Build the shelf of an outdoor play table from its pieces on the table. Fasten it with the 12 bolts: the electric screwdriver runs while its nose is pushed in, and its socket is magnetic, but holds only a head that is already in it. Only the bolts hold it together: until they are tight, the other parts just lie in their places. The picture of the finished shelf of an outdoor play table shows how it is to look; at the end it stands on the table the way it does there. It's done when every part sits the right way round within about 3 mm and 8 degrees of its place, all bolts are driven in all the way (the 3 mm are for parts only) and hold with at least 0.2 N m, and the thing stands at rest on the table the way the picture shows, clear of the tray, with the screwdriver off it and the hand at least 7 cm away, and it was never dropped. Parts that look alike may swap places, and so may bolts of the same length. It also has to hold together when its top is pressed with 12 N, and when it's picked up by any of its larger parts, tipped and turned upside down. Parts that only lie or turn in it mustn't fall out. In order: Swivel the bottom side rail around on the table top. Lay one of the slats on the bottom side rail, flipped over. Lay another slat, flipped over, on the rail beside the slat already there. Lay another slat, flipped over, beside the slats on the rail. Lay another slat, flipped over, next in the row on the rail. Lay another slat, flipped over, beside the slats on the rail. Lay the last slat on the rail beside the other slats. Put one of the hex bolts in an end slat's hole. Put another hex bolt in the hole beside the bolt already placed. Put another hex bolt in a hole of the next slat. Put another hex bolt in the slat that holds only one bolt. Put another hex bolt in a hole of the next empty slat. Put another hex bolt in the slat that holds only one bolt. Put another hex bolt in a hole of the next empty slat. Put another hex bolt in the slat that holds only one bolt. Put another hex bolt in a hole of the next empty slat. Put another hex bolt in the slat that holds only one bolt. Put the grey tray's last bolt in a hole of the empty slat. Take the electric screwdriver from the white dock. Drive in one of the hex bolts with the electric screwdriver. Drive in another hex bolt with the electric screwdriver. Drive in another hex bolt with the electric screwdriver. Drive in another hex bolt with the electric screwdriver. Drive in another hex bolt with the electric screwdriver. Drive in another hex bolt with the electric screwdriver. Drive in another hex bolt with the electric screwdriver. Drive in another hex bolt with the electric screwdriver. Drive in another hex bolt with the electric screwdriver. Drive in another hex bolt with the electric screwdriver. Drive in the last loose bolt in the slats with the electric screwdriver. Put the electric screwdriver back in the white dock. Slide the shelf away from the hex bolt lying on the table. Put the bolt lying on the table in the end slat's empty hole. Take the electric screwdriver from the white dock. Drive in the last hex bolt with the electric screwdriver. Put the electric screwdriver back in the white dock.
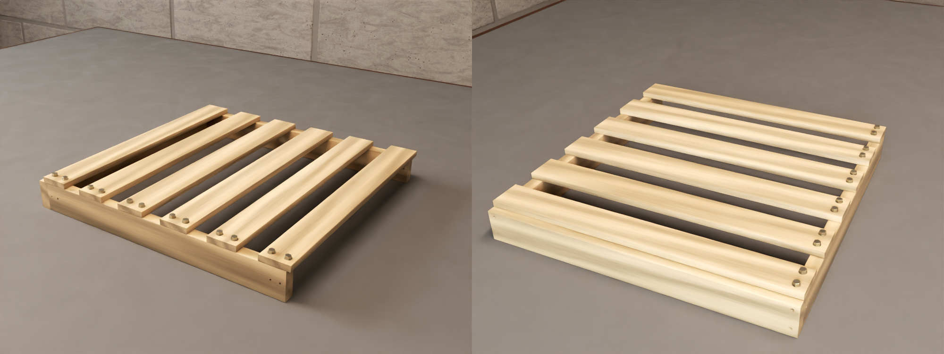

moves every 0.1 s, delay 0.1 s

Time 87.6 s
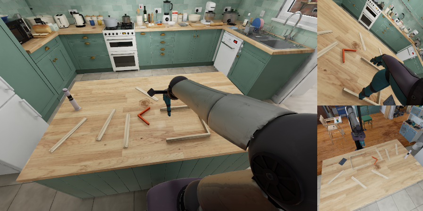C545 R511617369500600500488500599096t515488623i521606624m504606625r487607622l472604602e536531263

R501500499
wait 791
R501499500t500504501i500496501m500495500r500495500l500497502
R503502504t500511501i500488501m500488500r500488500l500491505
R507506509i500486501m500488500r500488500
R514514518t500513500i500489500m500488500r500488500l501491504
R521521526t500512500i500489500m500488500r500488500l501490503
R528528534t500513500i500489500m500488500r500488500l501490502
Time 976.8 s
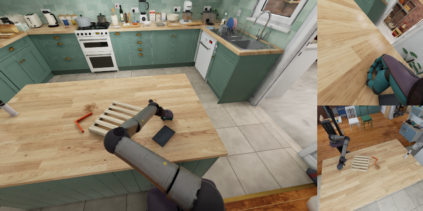C545 R515691403503600501589497545000t518537606i519554607m506544568r490541560l478540554e458607312

Rt500498500i499505500m500500502r500500502l500500502
Rm500499503r500498503
Rm500500505r500498503l500500503
R501498499m500499503r500499503
R501497499m500500502l500500502
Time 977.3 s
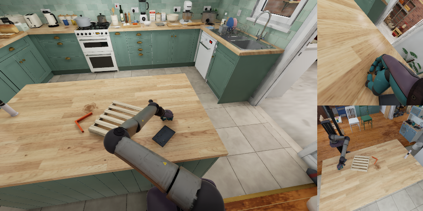C545 R515691403503600501589497545001t518535606i518559607m506543572r490540563l478540557e458607312

R501496499501500500500m500500502r500500502
R501494499503501501500r500500502
R502494498506502503500m500501502l501499502
R503494496510503505500
R503496494513504506500l501499501
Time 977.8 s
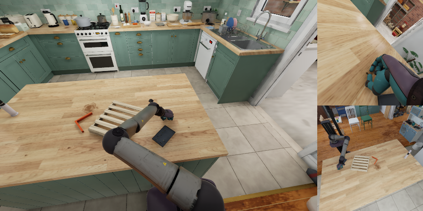C545 R516689403501600506590496544001t518535606i518559608m506543574r490540566l479539559e458606311

R502497493515504507500
R503499494516505507500e494496487
R503499494515505507500
R503499495513504506500
R502498496510503505500
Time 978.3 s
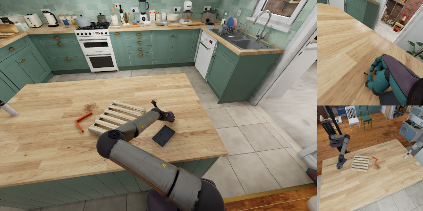C545 R518687401491595530592496538001t518535606i518559607m506544574r490540566l479539560e459601303

R501499497507502503500
R501499498
hold
hold
hold
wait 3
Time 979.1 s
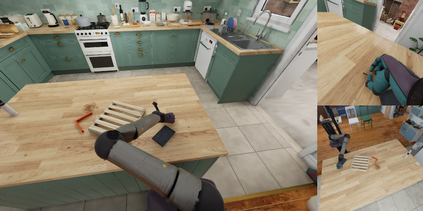C545 R518687400490593536593497536001t518535606i518559608m506544574r490540566l479539560e459599302

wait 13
R501500500
R500500501
R499500503
R497500507500501501500
R497501509
R496503510
R497504508500501500500
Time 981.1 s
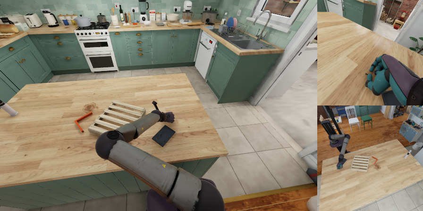C545 R517687403489593536594497535001t518535606i518559607m506544574r490540566l479539560e459601303

R498505505
R500505502
hold
R501502500
hold
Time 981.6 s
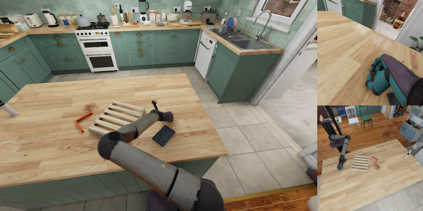C545 R516689405490593536594497534001t518535606i518559608m506544574r490540566l479539560e459605304

hold
Rt500499501
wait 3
Rt500504500i501495500
hold
hold
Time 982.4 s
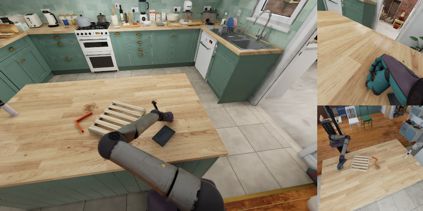C545 R516690405490593536594497534000t518538606i519556608m506544574r490540566l479539560e459605304

Ri500495500
Rt500498499i500499499m500500499r500501499l500500499
Rm500500497r500501498l500500498
Rt500499499r500500497
Rt500502500i500498500m500500497r500500497l500501498
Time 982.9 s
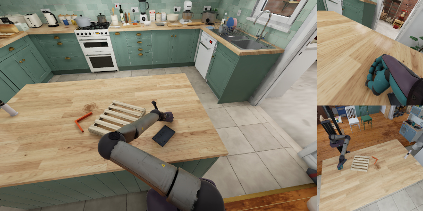C545 R516690405490593536594497534000t518536605i519554607m506544572r490540564l479539558e459605304

hold
hold
Rm500500499l500500499
R501499499
R500498499r500501499
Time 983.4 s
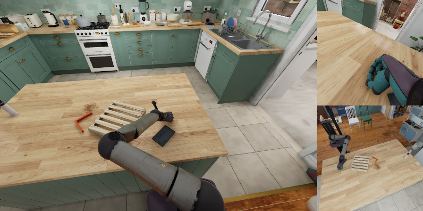C545 R516690405490593536594497534000t518537606i519553608m506544570r490540562l479540556e459605304

R500497499
R501494499
R501492499
R501490500
R501492500
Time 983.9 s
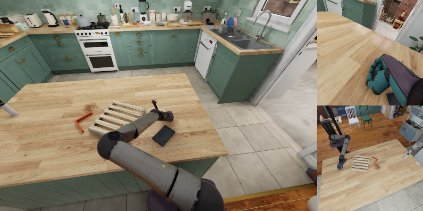C545 R516688405490593536594497534000t518537606i519553608m506544570r490541562l479540556e459604304

hold
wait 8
R501499499
R500498499
R499497499
R497497500501500500500
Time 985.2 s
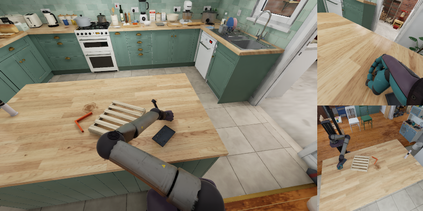C545 R515686405490593536594497534000t518537606i519553608m506544570r490541562l479540556e459603303

R490495501503499501500
R480492502505498502500e492505486
R468488503509497504500
R458486504514497506500i501498499
R451486505521496509500
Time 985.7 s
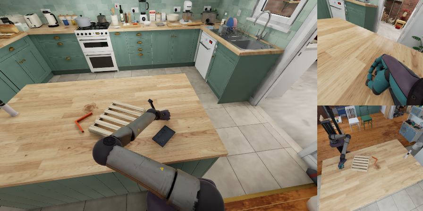C545 R503683408486588545594497535000t518537606i519553608m506544570r490541562l479540556e451605298

R448487504526496511500i500498499
R449490500530495513500
R451492496532495514500
R455493492533496515500
R458495490532496515500e492548460
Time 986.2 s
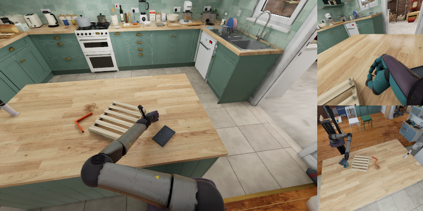C545 R480678410468556576592498540000t518537606i519553608m506544570r490541562l479540556e446613283

R464496489529496514500e496540471
R470497490526497513500
R478498492521498510500
R484501493516498508500
R490502495510499505500
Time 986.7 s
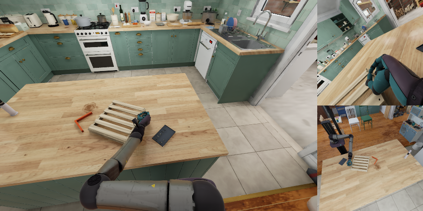C545 R468674405456518588589497545000t518537606i519553608m506544570r490541562l479540556e449625272

R494502497506499503500
hold
hold
hold
hold
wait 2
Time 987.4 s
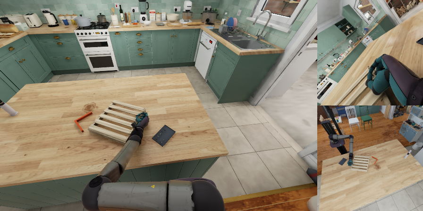C545 R466674404455513588589497546000t518537606i519553608m506544570r490541562l479540556e449628272

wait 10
R501499500
R500499500
R499499501
R499499502
R499500503
R499500502500500501500
R499500501
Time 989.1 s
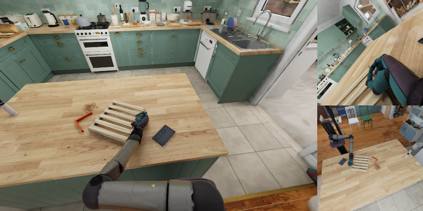C545 R465675406455513588589497545000t518537606i519553608m506544570r490541562l479540556e449627273

R500500500
hold
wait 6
R502500500
hold
R502501500
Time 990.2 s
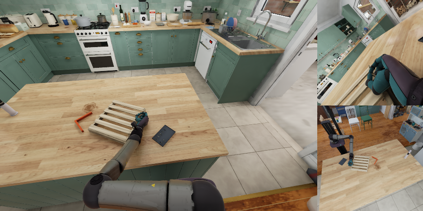C545 R465675406455512588589498545000t518537606i519553608m506544570r490541562l479540556e449627273

hold
R501501499
R502500498
R502500497
hold
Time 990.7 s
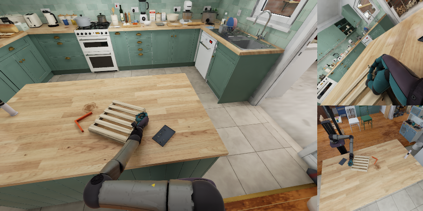C545 R465676406455512588589498545000t518538606i519553608m506544570r490541562l479540556e449628273

R501500498
R501500498
hold
hold
Rt500499500i500503500m500500502r500499502l500500501
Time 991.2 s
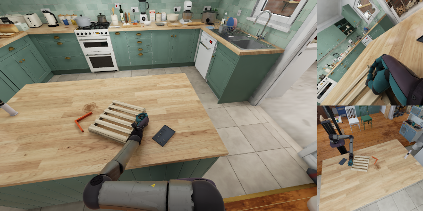C545 R465676405455512588589498545000t518538606i519552607m506544570r490541562l479540556e449628273

Rt500496501i499507501m500500503r500499503l500499502
Rt500497501m500500503r500499503l500499503
Rm500500502r500500502
Rm500500502
Rr500500501
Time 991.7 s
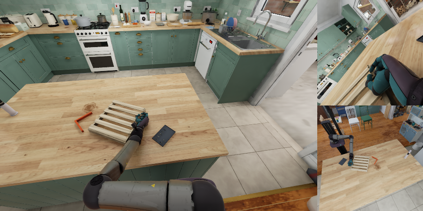C545 R465676405455512588589498545001t518535607i518559608m506544573r490540565l479539559e449628273

hold
hold
hold
hold
Rl500500501
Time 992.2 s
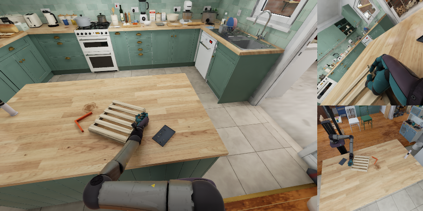C545 R465676405455512588589498545001t518535607i518559608m506544574r490540566l479539559e449628273

hold
hold
hold
hold
hold
